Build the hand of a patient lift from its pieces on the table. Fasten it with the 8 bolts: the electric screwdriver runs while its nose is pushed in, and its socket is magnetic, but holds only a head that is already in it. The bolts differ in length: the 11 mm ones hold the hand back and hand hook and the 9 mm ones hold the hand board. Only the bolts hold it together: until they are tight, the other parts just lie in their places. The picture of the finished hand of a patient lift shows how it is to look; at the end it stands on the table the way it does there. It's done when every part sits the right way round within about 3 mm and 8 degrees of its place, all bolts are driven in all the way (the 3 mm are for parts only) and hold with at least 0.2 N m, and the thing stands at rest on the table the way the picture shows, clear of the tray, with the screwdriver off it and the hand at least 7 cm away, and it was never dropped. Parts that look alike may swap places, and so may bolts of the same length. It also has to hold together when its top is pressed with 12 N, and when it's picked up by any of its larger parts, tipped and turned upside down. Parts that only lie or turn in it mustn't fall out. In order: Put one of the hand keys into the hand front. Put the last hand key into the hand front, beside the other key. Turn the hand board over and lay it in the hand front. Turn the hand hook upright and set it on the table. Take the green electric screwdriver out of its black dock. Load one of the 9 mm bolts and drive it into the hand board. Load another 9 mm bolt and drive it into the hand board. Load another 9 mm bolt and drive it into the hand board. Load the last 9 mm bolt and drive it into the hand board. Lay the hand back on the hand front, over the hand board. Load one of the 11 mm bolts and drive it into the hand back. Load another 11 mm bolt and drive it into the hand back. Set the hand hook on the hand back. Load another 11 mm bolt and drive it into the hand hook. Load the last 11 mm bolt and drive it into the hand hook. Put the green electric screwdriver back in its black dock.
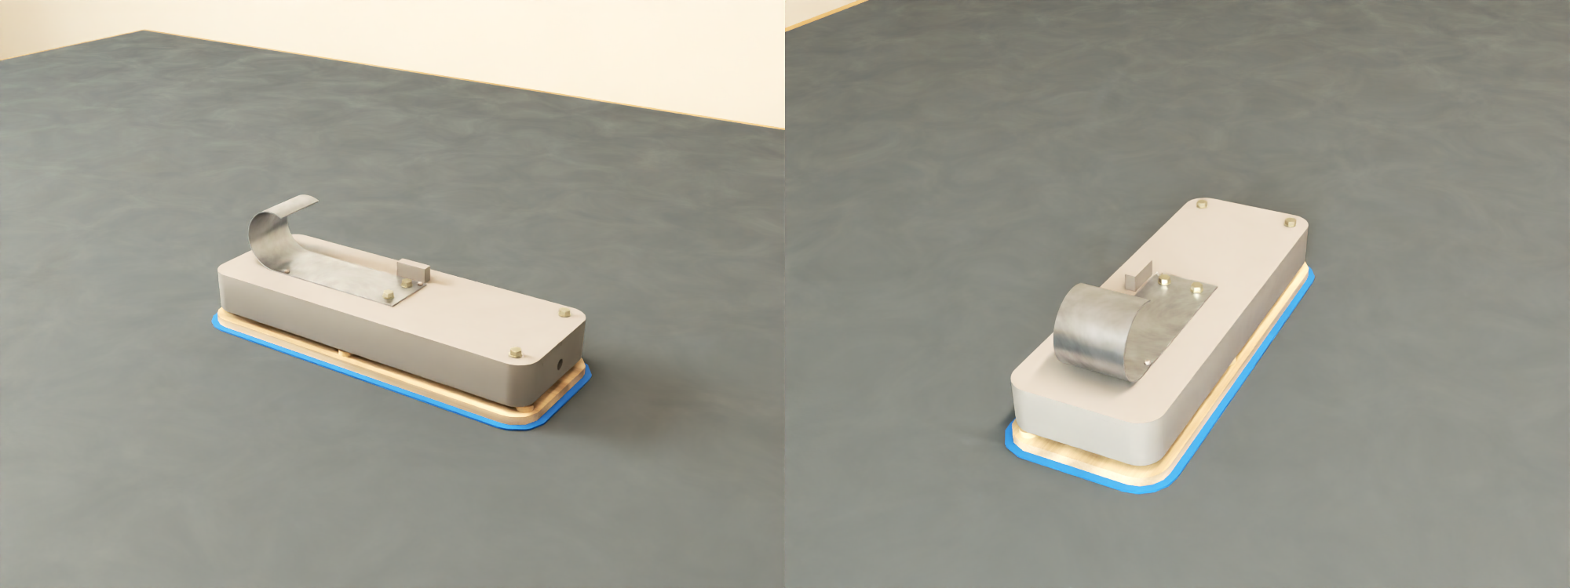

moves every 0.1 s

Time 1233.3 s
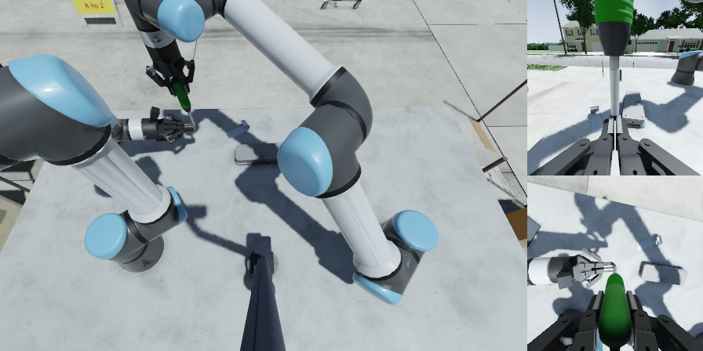C562 R435627393500600499598500521031 L433670392596519521522500402002

hold
hold
hold
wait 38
L500501500500500500514
hold
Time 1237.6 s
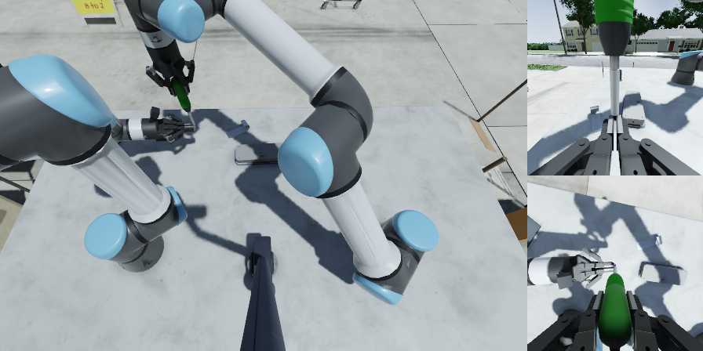C562 R435627393500600500598500521031 L433670392596519521522500402017

L500500500500500500492
hold
hold
hold
R501497500
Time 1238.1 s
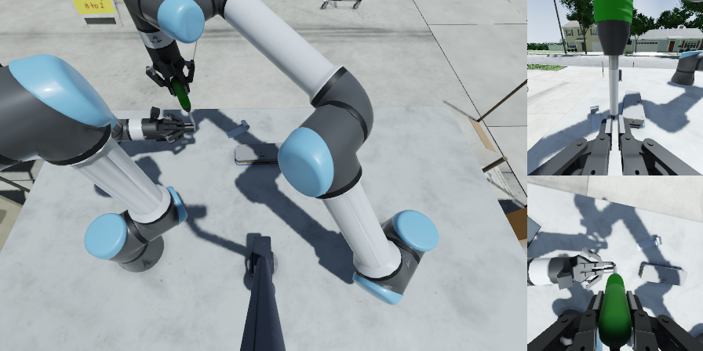C562 R435627393500600500598500521031 L433670392596519521522500402007

R500494500
R500492499
R500492499
R502493499499499500500
R506497498499496500500
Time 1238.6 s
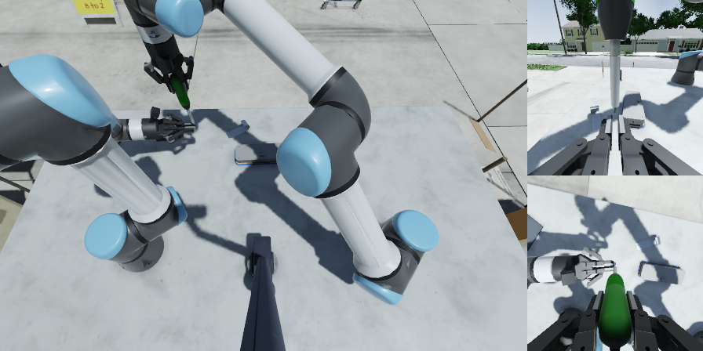C562 R436624393500600500598500522031 L433670392596519521522500402007

R514505495500491500500 L497499499
R525515490500485500500 L490497498
R534522487500481500500 L488498497500503501500
R540526487500479500500 L493501495500509502500
R542526486501479500500 L508505495500517503500
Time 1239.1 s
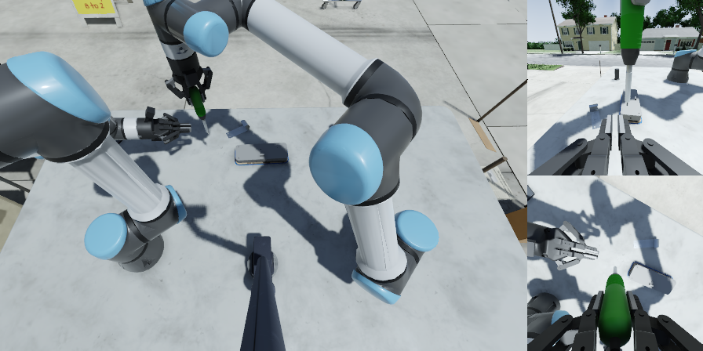C562 R450633388500600499588500548031 L429670391596521516516501401007

R542525484501478500500 L528511498501524505500
R539525482500478500500 L543515500501528506500
R535525484500479500500 L547516499501529506500
R531525486500481500500 L547517499502530506500
R523523490500486499500 L545517499503529506500
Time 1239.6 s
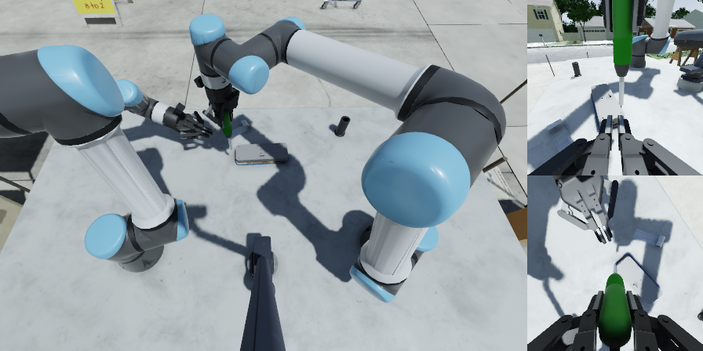C562 R470648380499600500562501578031 L450677390590531468466502406007

R514521494500492499500 L544516500503529505500
R506517498500496500500 L545515500503529505500
R502512500 L545515500504528506500
R501505500 L541516499504525505500
L534518499503521504500
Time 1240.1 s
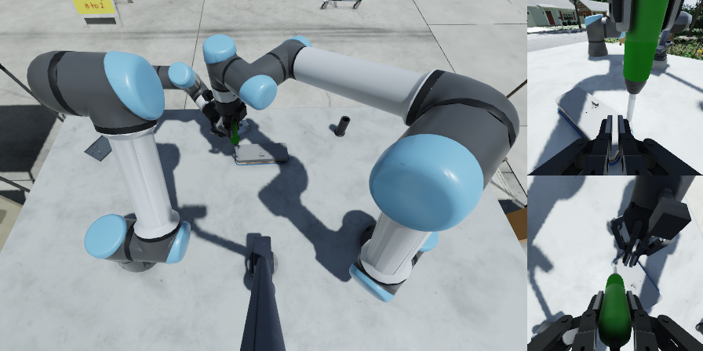C562 R474656378500600500555500583031 L474686390558542430423501436007

R500499500 L523520500502514502500
L512519501502507501500
L505518501501503501500
L502513501
L500507500
